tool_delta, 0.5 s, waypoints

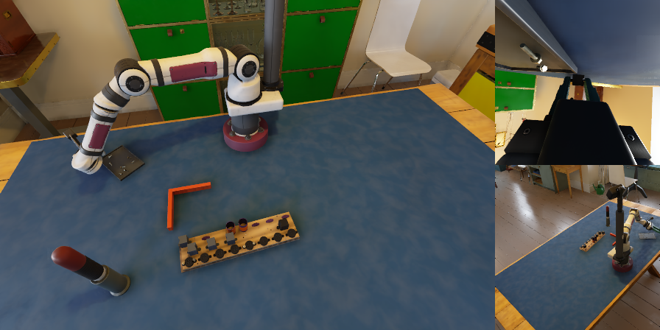R -596 597 589, -53 49 69, -79 0 -61, 28. Camera 614, -2 77 64, 100 3 0

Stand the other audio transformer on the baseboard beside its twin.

R490499484500501504472
